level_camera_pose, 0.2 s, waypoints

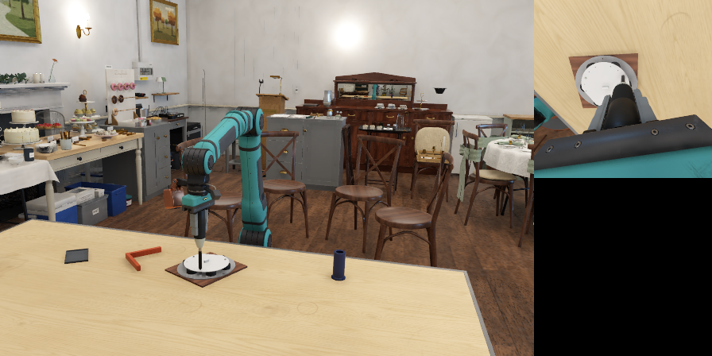R -210 503 1410, 1 100 1, -50 1 -87, 38. Base. Camera 671, 0 23 97, 100 -2 0
R448626603501600501450501413038 B500500500

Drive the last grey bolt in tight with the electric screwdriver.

R448625603500600501450501413028
